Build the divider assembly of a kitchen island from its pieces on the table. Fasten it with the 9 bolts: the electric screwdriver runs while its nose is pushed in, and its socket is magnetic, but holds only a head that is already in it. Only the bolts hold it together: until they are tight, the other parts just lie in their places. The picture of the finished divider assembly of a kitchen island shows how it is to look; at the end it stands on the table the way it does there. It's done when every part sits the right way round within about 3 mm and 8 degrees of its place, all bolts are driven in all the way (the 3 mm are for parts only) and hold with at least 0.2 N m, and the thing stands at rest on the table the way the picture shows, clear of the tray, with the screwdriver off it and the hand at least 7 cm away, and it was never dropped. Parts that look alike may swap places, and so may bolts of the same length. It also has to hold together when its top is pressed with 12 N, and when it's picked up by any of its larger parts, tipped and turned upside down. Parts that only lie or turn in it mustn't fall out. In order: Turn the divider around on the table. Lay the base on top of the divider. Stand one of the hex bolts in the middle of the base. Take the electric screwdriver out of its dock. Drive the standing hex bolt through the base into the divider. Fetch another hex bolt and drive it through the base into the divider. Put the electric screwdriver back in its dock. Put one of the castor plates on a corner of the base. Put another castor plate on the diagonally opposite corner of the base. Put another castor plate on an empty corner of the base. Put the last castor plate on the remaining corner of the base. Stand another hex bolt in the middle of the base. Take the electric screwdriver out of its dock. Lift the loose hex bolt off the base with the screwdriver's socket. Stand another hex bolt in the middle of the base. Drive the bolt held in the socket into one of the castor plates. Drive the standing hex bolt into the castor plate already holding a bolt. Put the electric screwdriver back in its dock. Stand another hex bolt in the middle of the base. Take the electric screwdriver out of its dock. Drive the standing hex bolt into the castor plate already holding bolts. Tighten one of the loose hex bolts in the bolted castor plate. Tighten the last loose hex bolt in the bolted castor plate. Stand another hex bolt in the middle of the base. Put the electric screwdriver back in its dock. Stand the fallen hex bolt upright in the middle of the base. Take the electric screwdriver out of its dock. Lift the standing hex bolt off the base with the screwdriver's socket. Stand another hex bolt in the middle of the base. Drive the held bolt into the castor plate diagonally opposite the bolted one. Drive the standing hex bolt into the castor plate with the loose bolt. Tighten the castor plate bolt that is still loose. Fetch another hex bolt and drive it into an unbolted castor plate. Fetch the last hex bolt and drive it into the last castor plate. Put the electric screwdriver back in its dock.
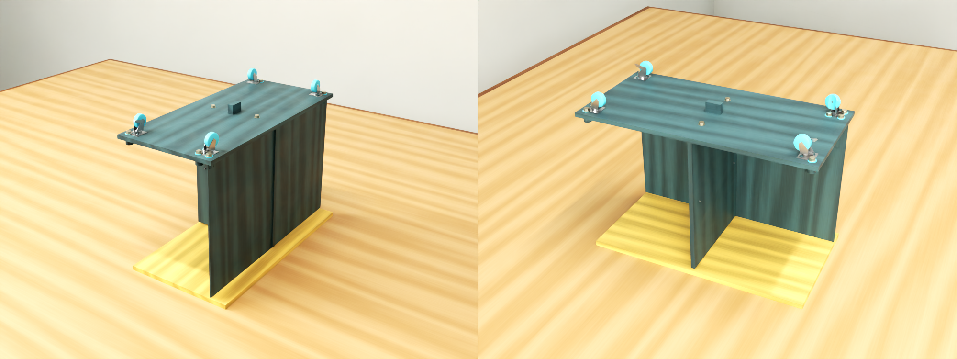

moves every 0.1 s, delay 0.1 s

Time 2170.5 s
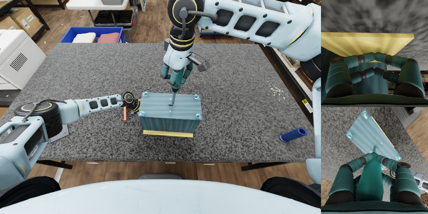C558 R511580329505600501429505429005t522489628i519511628m481504626r481492627e583535300 L495667336568574496506500600000t519506608i519494607m481494608r481506608e413583291 E500558

R501500499
hold
hold
hold
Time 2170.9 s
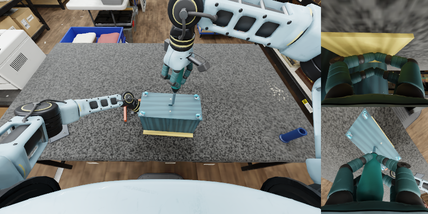C558 R511580329505600502429505429005t522489628i519511628m481504626r481492627e583535300 L495667336568574496506500600000t519506608i519494607m481494608r481506608e413583291 E500558

hold
hold
hold
hold
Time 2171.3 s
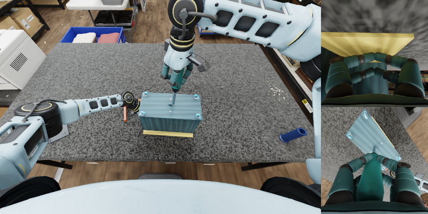C558 R511580329505600501429505429005t522489628i519511628m481504626r481492627e583535300 L495667336568574496506500600000t519506608i519494607m481494608r481506608e413583291 E500558

hold
hold
hold
hold
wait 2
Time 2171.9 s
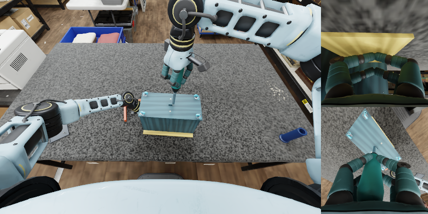C558 R511580329505600501429505429005t522489628i519511628m481504626r481492627e583535300 L495667336568574496506500600000t519506608i519494607m481494608r481506608e413583291 E500558

hold
hold
R499499499
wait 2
R499499499
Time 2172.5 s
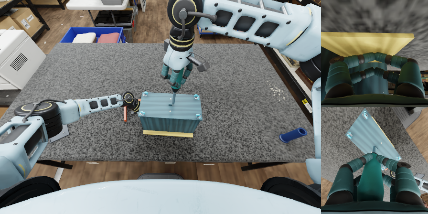C558 R511580329505600501429505429005t522489628i519511628m481504626r481492627e583535301 L495667336568574496506500600000t519506608i519494607m481494608r481506608e413583291 E500558

R499500499
hold
R500501499
R500503498
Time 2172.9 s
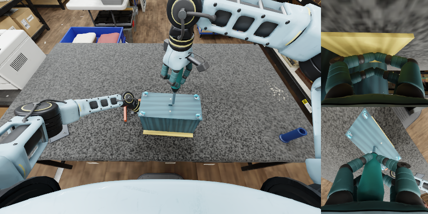C558 R511580329505600501429505429005t522489628i519511628m481504626r481492627e583535301 L495667336568574496506500600000t519506608i519494607m481494608r481506608e413583291 E500558

R500504498
R500505498
R500505499
hold
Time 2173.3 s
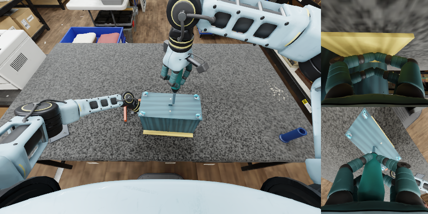C558 R511581329505600502429505429005t522489628i519511628m481504626r481492627e583536301 L495667336568574496506499600000t519506608i519494607m481494608r481506608e413583291 E500558

hold
hold
hold
hold
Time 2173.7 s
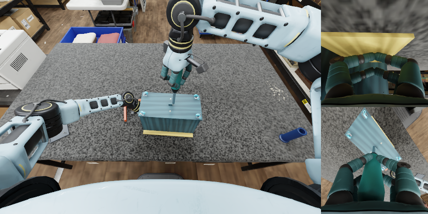C558 R511581329505600502429505429005t522489628i519511628m481504626r481492627e583536301 L495667336568574496506499600000t519506608i519494607m481494608r481506608e413583291 E500558

hold
hold
hold
hold
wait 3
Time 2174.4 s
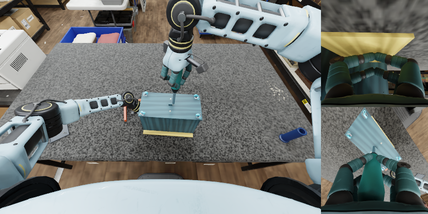C558 R511581329505600502429505429005t522489628i519511628m481504626r481492627e583536301 L495667336568574496506499600000t519506608i519494607m481494608r481506608e413583291 E500558

hold
R500503499
R500504498
hold
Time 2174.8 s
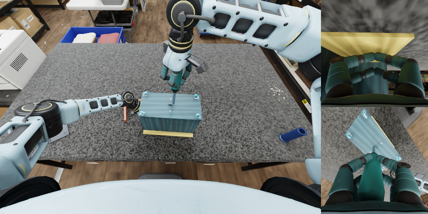C558 R511581329505600502429505429005t522489628i519511628m481504626r481492627e583536301 L495667336568574496506499600000t519506608i519494607m481494608r481506608e413583291 E500558

hold
R501503500
R501503501
hold
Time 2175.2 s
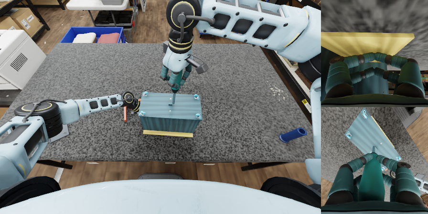C558 R511581329505600502429505429005t522489628i519511628m481504626r481492627e583536301 L495667336568574496506499600000t519506608i519494607m481494608r481506608e413583291 E500558

hold
R500503499
R500503498
hold
